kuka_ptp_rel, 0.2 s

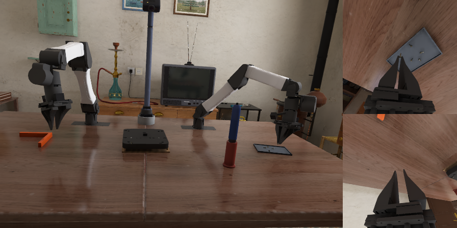R joints -7 27 74 68 78 -48, 471 -343 106, 22 18 -96, -68 74 -1, 18. L joints -47 44 60 73 82 66, 415 587 57, 14 -5 -99, -92 -39 -11, 6. Camera 1360 -9 386, -97 11 -23, 10 99 7

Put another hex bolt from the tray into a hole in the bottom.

L: PTP_REL {A1 5.64, A2 -5.34, A3 7.07, A4 -3.97, A5 0.00, A6 -3.84}
L: GRIP(4.6)
